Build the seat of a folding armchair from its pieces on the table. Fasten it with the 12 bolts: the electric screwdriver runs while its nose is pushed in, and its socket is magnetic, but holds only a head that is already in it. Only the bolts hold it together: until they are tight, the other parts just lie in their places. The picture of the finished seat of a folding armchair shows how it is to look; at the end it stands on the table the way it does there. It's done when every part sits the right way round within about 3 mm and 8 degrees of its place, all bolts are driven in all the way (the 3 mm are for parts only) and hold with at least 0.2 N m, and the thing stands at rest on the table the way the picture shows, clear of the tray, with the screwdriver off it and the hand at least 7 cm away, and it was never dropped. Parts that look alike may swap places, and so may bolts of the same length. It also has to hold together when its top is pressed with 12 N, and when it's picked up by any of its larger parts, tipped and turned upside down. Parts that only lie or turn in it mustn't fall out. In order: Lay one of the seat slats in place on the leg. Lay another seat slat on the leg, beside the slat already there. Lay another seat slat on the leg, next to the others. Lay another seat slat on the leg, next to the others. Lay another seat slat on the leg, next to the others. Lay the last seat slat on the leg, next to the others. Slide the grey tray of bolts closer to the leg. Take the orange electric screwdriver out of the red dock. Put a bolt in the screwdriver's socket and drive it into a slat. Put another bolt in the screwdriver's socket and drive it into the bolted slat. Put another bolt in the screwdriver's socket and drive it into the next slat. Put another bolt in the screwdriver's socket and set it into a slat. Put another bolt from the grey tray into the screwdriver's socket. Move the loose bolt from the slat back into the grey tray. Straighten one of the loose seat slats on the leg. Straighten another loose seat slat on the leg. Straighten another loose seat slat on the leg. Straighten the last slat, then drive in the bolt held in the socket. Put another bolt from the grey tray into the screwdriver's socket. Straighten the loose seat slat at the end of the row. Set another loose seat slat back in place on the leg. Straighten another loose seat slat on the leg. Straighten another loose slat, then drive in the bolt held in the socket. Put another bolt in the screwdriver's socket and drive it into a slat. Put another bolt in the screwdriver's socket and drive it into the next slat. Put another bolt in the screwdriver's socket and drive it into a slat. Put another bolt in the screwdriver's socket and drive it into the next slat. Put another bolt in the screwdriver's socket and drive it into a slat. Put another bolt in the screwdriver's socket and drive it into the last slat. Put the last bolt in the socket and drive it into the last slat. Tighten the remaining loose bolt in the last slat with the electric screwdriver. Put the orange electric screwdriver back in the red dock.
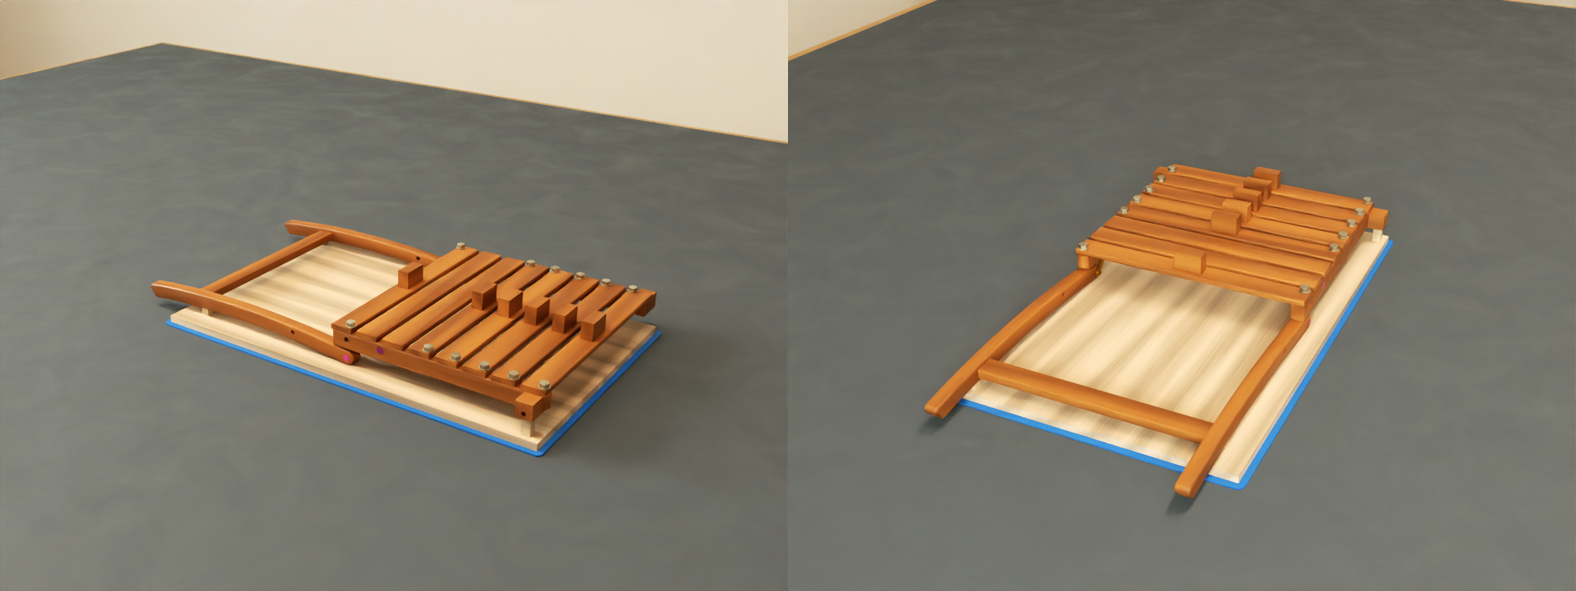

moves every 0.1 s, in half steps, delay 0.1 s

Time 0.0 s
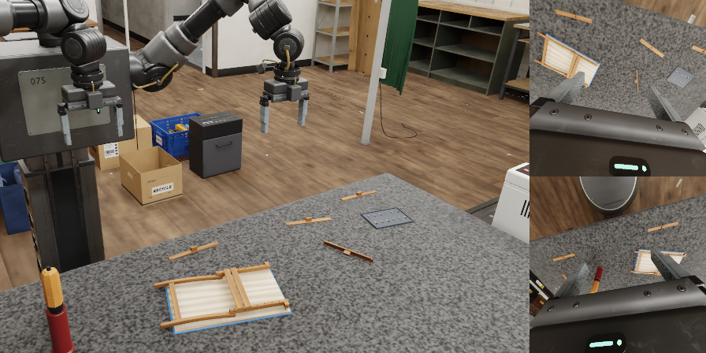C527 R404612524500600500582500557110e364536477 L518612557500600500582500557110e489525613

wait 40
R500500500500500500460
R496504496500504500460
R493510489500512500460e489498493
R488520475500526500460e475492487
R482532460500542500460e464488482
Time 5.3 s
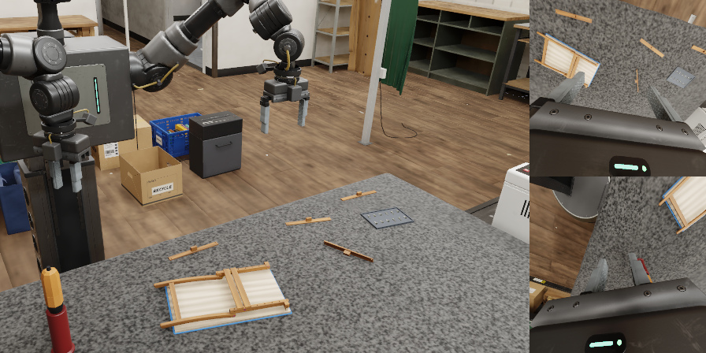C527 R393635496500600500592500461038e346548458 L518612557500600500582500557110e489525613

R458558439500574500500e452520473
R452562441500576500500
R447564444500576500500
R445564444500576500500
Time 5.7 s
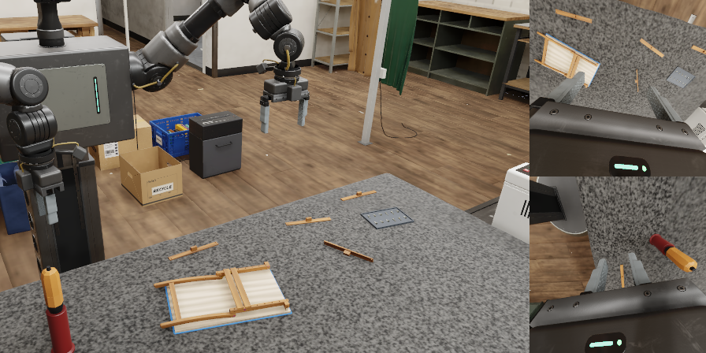C527 R384648483500600500561500421038e336555451 L518612557500600500582500557110e489525613

R443562450500576500500
R440558456498574500500
R436556461498574500500e438544480
R431558465500574500500
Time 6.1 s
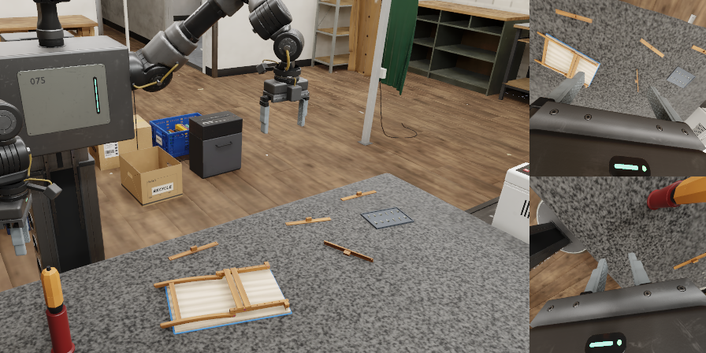C527 R373660473500600500512500401038e324566445 L518612557500600500582500557110e489525613

R427560465500576500500
R425564466500576500500
R427564467500576500500
R431562467500574500500
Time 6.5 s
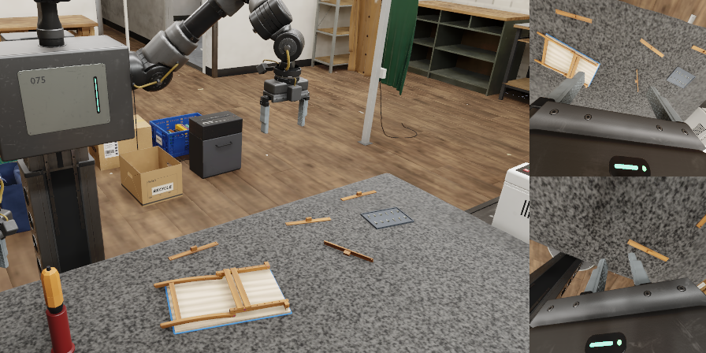C527 R358672466500600500461500408038e308577443 L518612557500600500582500557110e489525613

R435558469498570502500
R439554472498566502500
R447548469500548500500
R453542463500528500500
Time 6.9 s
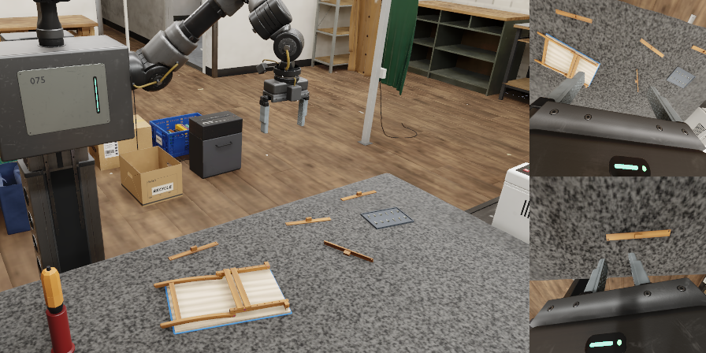C527 R345684460499600500423499437038e294586444 L518612557500600500582500557110e489525613

R463536468
R474530475498504500500
R485518486
hold
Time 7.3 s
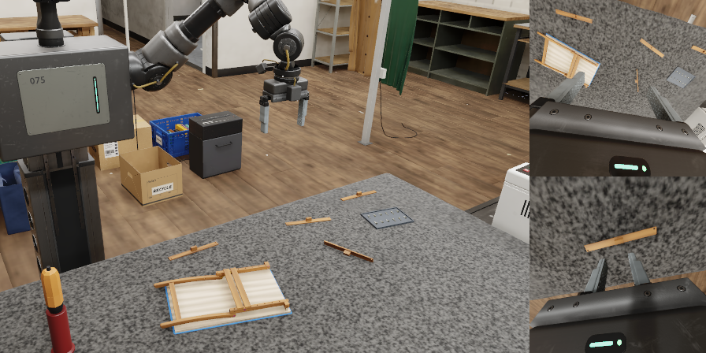C527 R339691454499600500418499443038e288590445 L518612557500600500582500557110e489524613

hold
hold
hold
hold
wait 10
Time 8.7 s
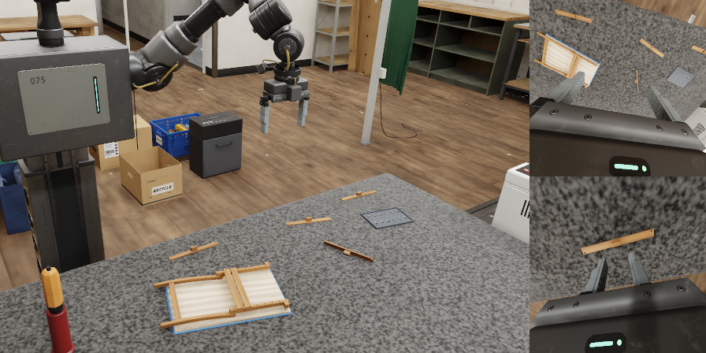C527 R338691454499600499418499443038e288590445 L518612557500600500582500557110e489524613

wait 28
R500502500
R502510496500498500500
R507518491
R511530487500496500500
R514538483500496500500
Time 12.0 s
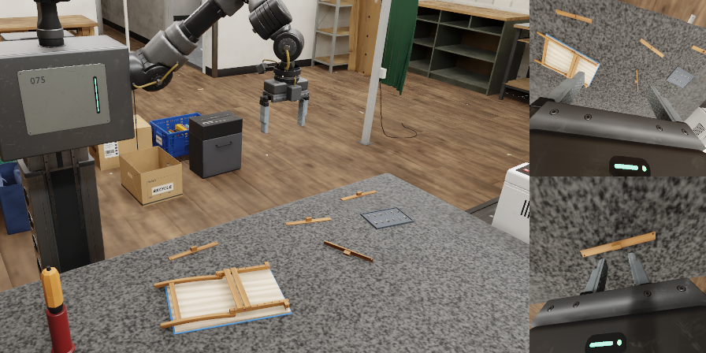C527 R340695452499600499419499442038e290592445 L518612557500600500582500557110e489524613

R509538487500496500500
R505532492
R500524498
R500518498
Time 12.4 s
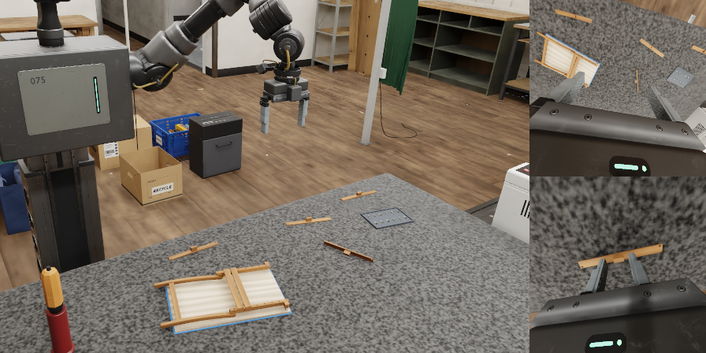C527 R341701451499600500420499441038e292596444 L518612557500600500582500557110e489524613

hold
R500504500
R500500500500500500462
hold
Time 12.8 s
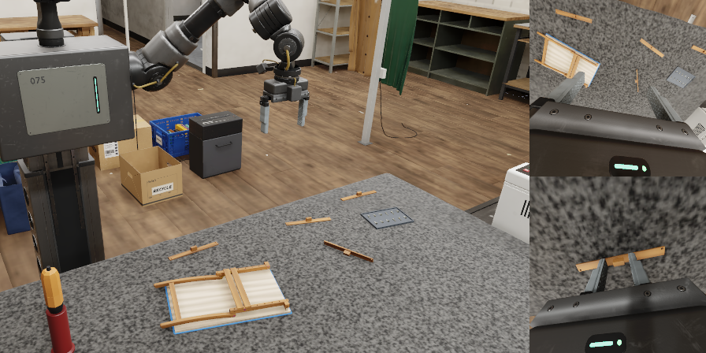C527 R341703450499600500420499440038e293597444 L518612557500600500582500557110e489524613

hold
R500500500
hold
hold
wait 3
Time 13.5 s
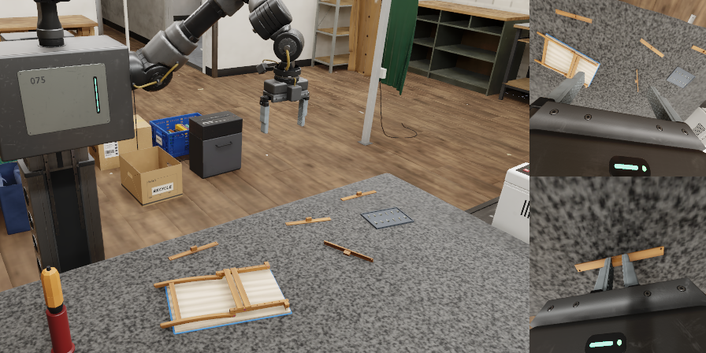C527 R341703450499600500420499440017e293597444 L518612557500600500582500557110e489524613

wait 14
R500498500
R496486498
R491472491500502500500
R480452478500504500500e471464505
R470440463500506500500
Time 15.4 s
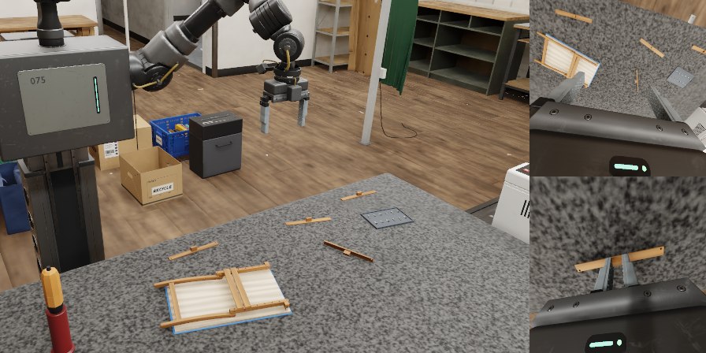C527 R339698448499600499419499441017e290594445 L518612557500600500582500557110e489525613

R449448447500510500500
R432466435500514500500
R423484428500516500500
R423490424500518500500
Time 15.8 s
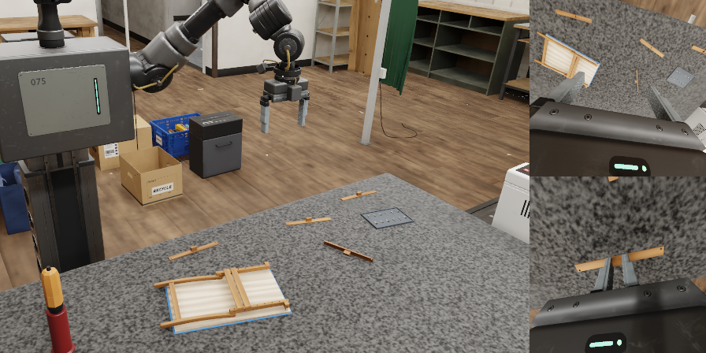C527 R327690436500600500414500449017e277589449 L518612557500600500582500557110e489525613

R421492422500518500500
R419492424500518500500
R417490425500518502500
R419488428500518502500
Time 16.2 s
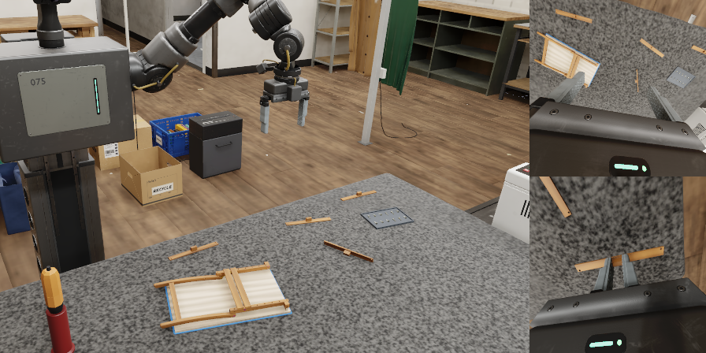C527 R311688421500600501408500460017e270589453 L518612557500600500582500557110e489525613

R425488430498516502500
R434490437498514500500
R450494453498512500500
R467496467500508502500
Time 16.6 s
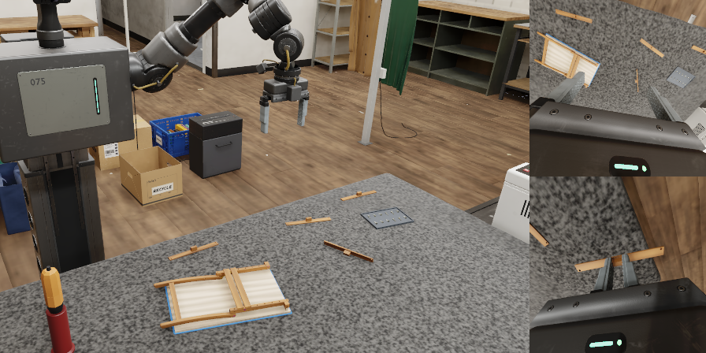C527 R299686409500600500405500469017e268589454 L518612557500600500582500557110e489525613

R484498482500504502500
R495500493
hold
hold
hold
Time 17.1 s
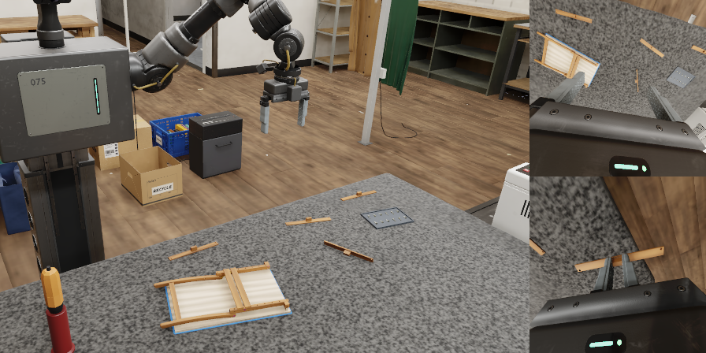C527 R296686406499600500404499471017e269589453 L518612557500600500582500557110e489525613

hold
B500500501
R504500500 L500500504 B500500505
R514500497500498500500 L503500512500498500500 B500500511
R527498493500496500500 L506500525500496500500 B499500518
R539498490500494500500 L507500535500494500500 B499500525
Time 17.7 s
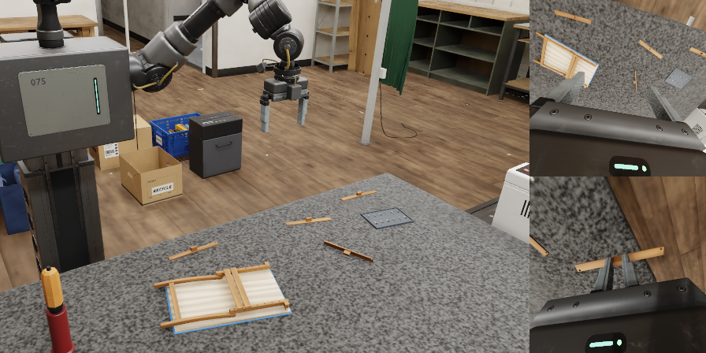C527 R302687404499600500405500468017e275589449 L519612562500600500581500559110e488525619

R543498490500494500500 L506502539500494500500 B499500532
R545498488498492500500 L506500539500492500500 B499500539
R543498490498494500500 L504500539500492500500 B499500545
R541498494500494500500 L500500536500494500500 B499500550
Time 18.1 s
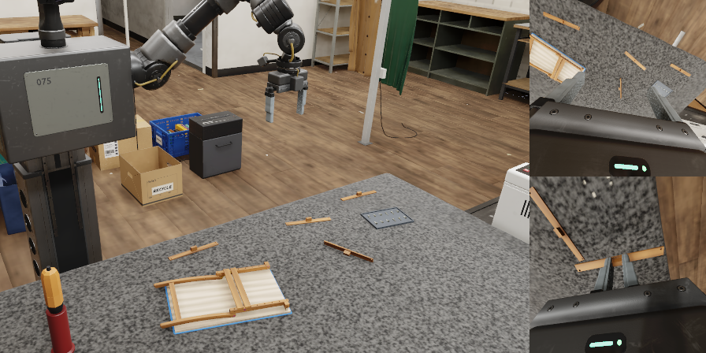C527 R330686398500600500411500454017e299590439 L521612587500600500570500571110e482526641

R539498496500494500500 L499500534500496500500 B499500555
R536500498500494500500 L497500532500494500500 B499500560
R536500502500494500500 L497500532500494500500 B498500565
R532500503 L495500530500494500500 B498500569
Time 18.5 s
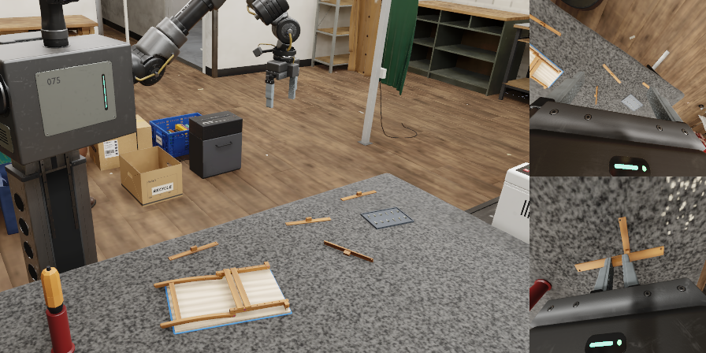C527 R371686397499600500423500436017e333590431 L517612622500600500554500584110e468527668

R530498503498496500500 L493498527500496500500 B498500573
R526498505498496500500 L492500523500496500500 B498500575
R523498506500496500500 L492500519 B498500579
R519498506500496500500 L492500517500498500500 B498500580
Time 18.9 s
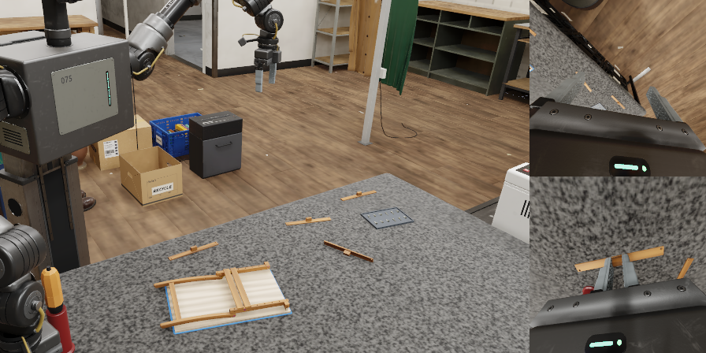C527 R419686408500600500442499419017e375590432 L502612663500600500530500595110e443528696

R516500506 L493500511500498500500 B498500581
R510500505 L493498507 B498500583
R506500505 L493498505500498500500 B498500583
R506500505 L494498503 B498500584
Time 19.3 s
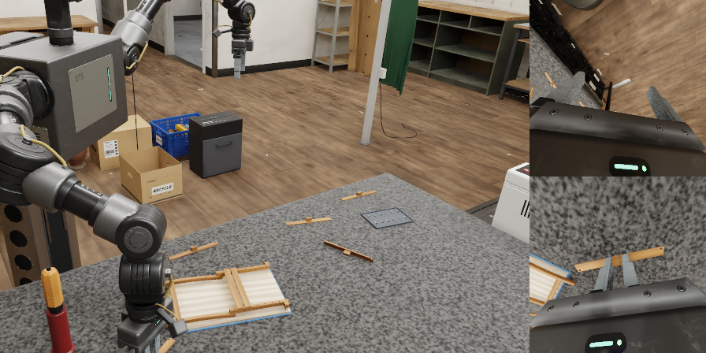C527 R464686431500600500465499406017e415590443 L476612700500600500504500600110e411528716

R500498502 B498500581
R496498498 L502500498 B498500580
R493500493 L505500494 B498500578
R493500491 L507500495500502500500 B498500576
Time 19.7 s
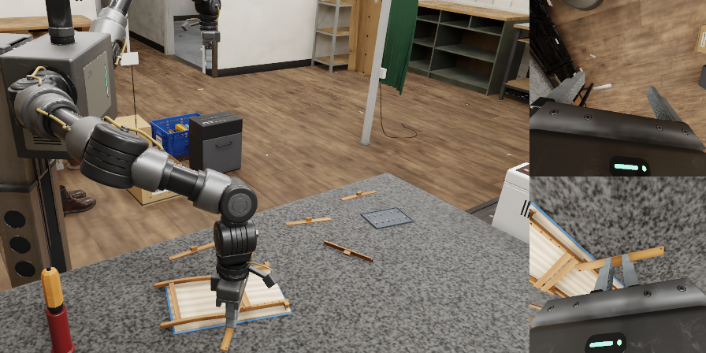C527 R499686463500600499490499401017e448590462 L444612726500600499479501598110e378528726

R491500489500502500500 L509500493 B498500572
R489500485 L513498491500502500500 B498500569
R488500481500504500500 L517498492500504500500 B499500564
R486500477500504500500 L519498490 B499500559
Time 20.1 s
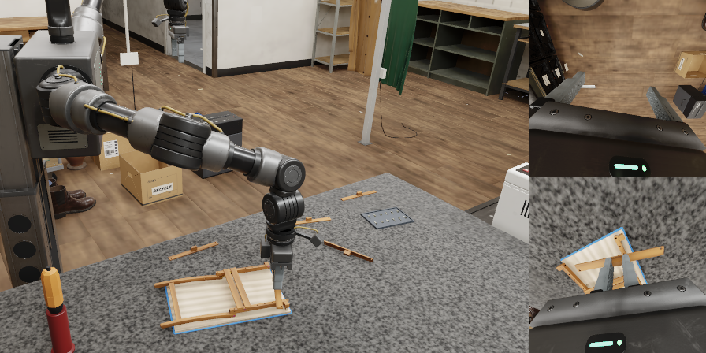C527 R521686495500600499511499401017e471590483 L413612742500600499459501591110e350527727

R487500473500504500500 L523500488502504500500 B499500554
R485500470500504500500 L525500490502504500500 B498500550
R485500470500506500500 L527500491500506500500 B498500544
R485500468500506500500 L529498491500506500500 B499500537
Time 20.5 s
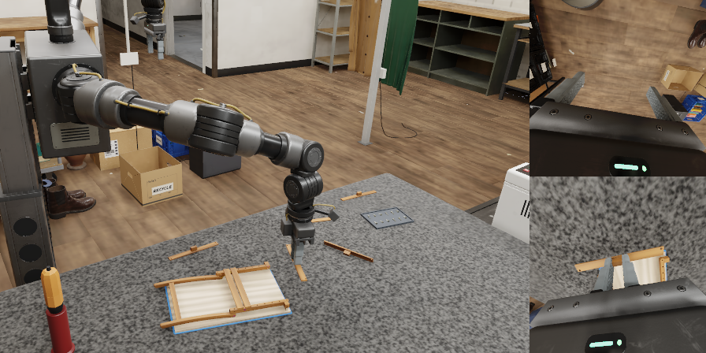C527 R532686518500600499524499403017e483590497 L392612748500600500447500585110e333527725

R486500462500506500500 L533498491500506500500 B500500530
R486500458500506500500 L537500492500506500500 B500500524
R486502458502506500500 L537500492500506500500 B499500517
R484500458502506500500e483494468 L535498489500506500500 B499500511
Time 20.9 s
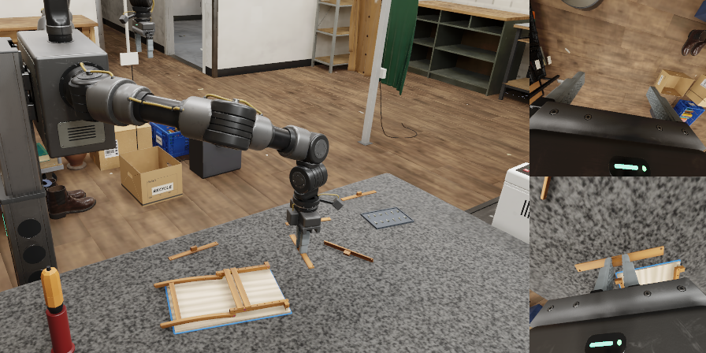C527 R535686526500600499528499404017e486590500 L385612750500600500444500583110e329526723

R482500458500508500500 L535498489500506500500e532492499 B499500504
R484500460500506500500e483494470 L533500491500506500500 B492500500
R487504467500506500500 L529504493500506500500e523504494 B480500499
R492494479 L515494491500504498500 B467500500
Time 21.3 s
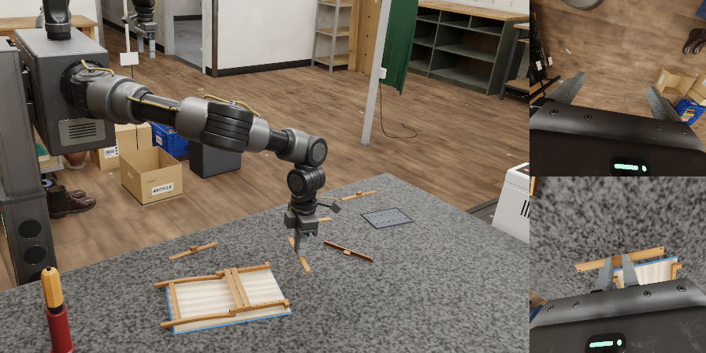C527 R531687519499600499525499403017e480589493 L389612748499600499446500584110e331524720

R487494487 L497494492 B456500501
B448500500
B442500500
B439500500
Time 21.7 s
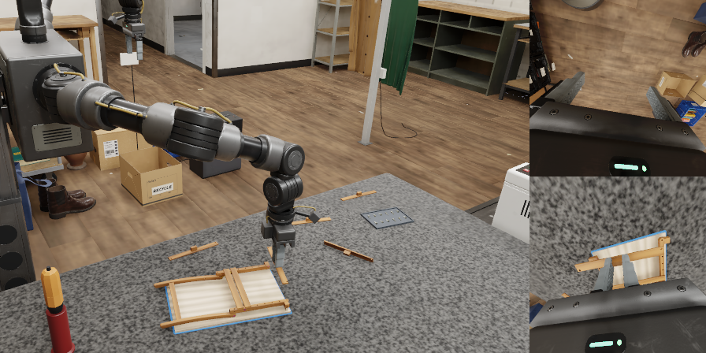C527 R512686506500600500524500403017e460590480 L372612736500600500447500585110e312525708

B439500500
B443500500
B449500500
B458500500
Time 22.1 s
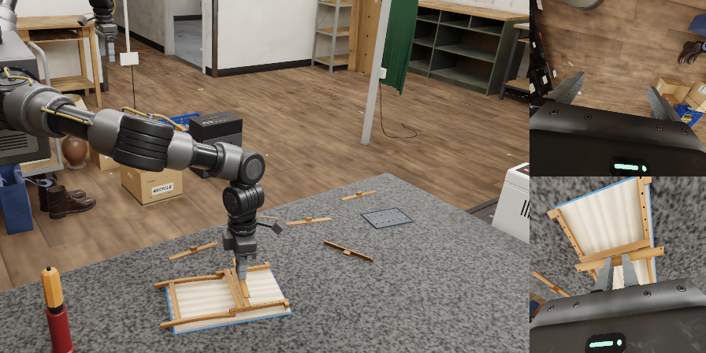C527 R490686493500600500524500403017e439590466 L350611722500600500447500585110e291525695

R504502502 B469500500
B482500500
B494500502
R509504511498498502500 L499504506 B500500508
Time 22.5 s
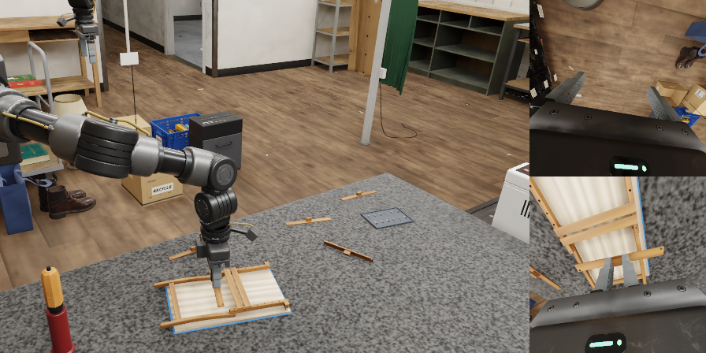C527 R480686486501600500524500403017e432590462 L339611716501600500447500585110e283525690

R512502523 L487504509500498502500 B501500513
R508498525500496500500 L479502508500496500500 B500500511
R499496508500498500500 L488498501
R494498483500502500500 L507498495500502500500
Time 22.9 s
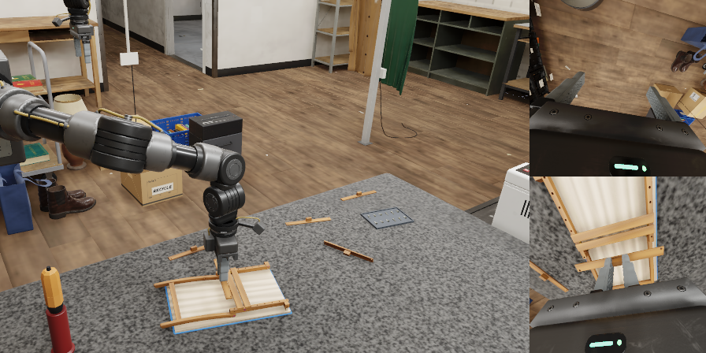C527 R484686496500600499529499404017e436590469 L333612718500600500443500582110e277525690

R494502475502504500500 L521498492
R496504481 L521500494
L508500499500502500500
hold
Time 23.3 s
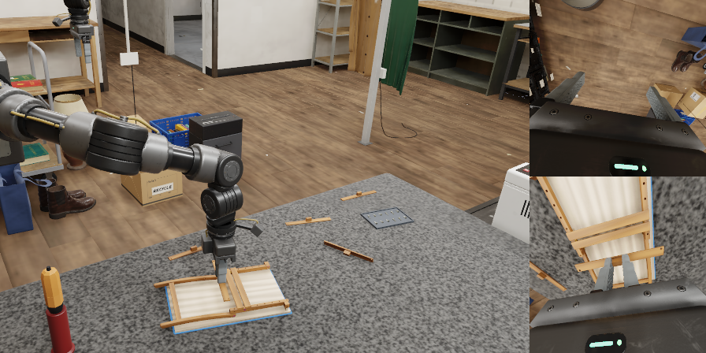C527 R483687492500600500527500404017e435590466 L336612717500600500444500583110e279525690

R498496502
hold
hold
hold
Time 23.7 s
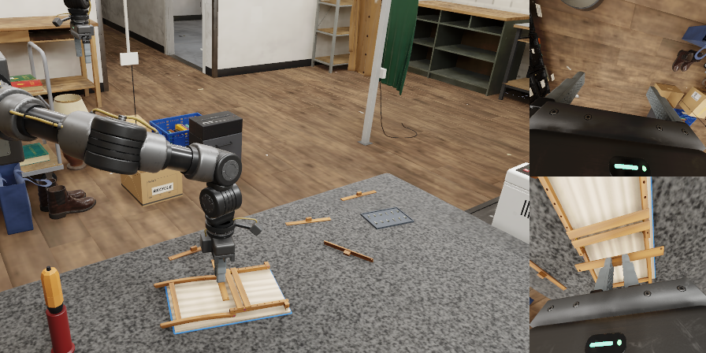C527 R482686492500600500527500404017e435590466 L335612717500600500445500584110e279525690

hold
hold
hold
R503500506
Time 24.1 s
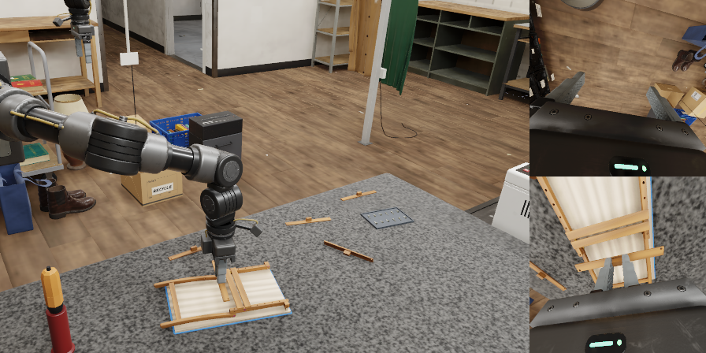C527 R482686492500600500527500404017e435590466 L335612717500600500445500584110e279525690

R511500511500498500500
R515500516
R515500516500498500500
R509502511
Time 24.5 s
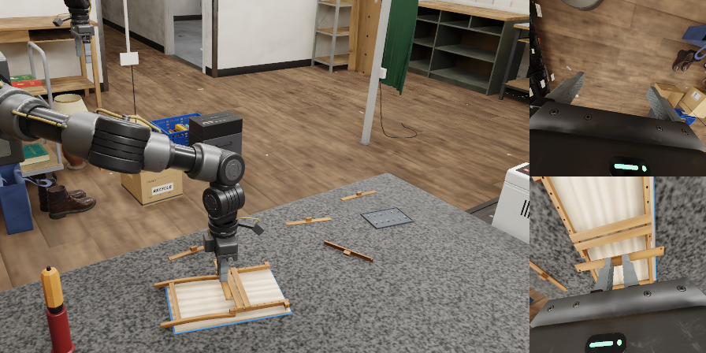C527 R484686494500600500528500404017e436590469 L335612717500600500445500584110e279525690

hold
hold
hold
hold
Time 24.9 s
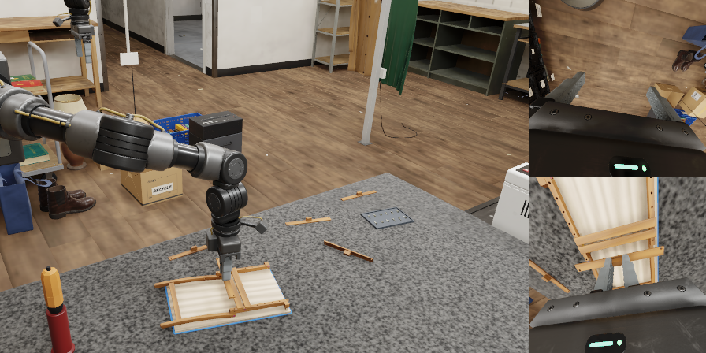C527 R485687495500600500528500404017e437590470 L335612717500600500445500584110e279525690

R500498500
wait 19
R500502500
R502512500
R504522500500498500500
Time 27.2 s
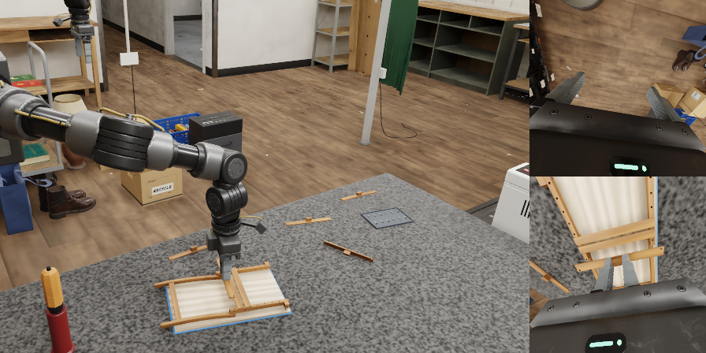C527 R485687495500600500528500404017e437591470 L335612717500600500445500584110e279525690

R504530500
R502534498
R500528498
R500520500
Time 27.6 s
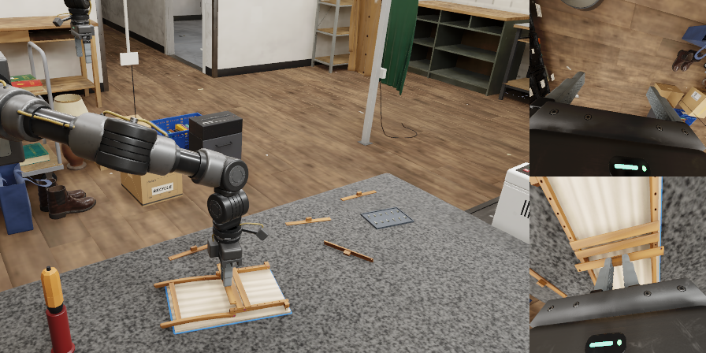C527 R486693495499600500529500404017e438594472 L335612717500600500445500584110e279525690

R500516500
R500514502
hold
hold
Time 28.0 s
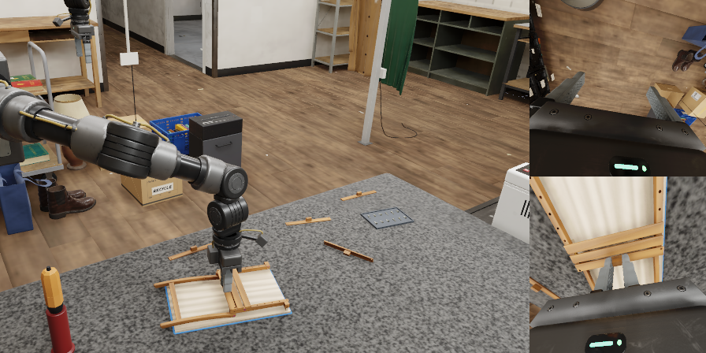C527 R486696495500600500529500404017e438595473 L335612717500600500445500584110e279525690

hold
hold
hold
R498500500500500500500
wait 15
R500500500500500500515
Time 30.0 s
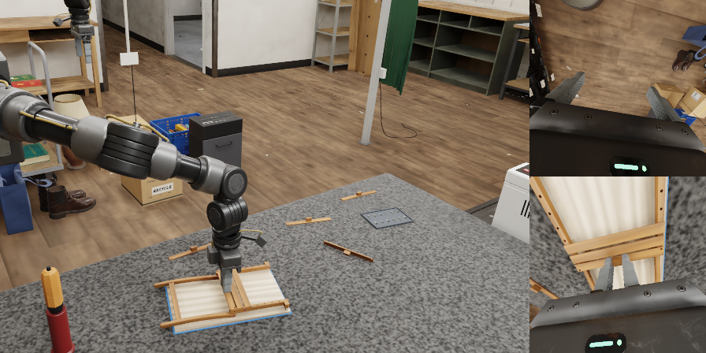C527 R486696495500600500529500404017e438595473 L335612717500600500445500584110e279525690

hold
hold
hold
hold
R498490498
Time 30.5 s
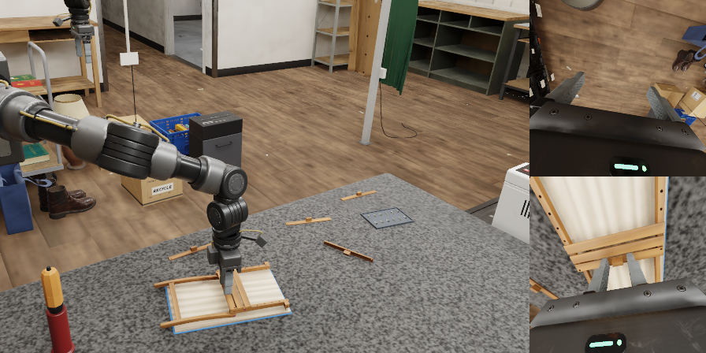C527 R486696495500600500529500404032e438595473 L335612717500600500445500584110e279525690

R498478498
R498470500
R498466500
R498476500
